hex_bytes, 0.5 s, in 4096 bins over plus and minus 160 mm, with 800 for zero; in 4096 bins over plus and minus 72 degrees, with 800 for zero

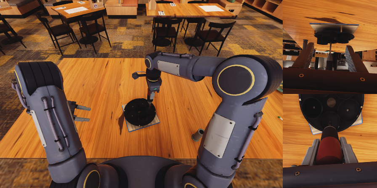R 55 510 421, -1 100 0, -17 0 99, 37. L -307 589 335, 81 57 15, -18 -1 98, 60. Base. Head 0 50. Camera 729, 0 77 64, 100 0 0

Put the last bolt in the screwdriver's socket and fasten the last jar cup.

8017FE8AC800800800FE8800800800800800800755800800800800800
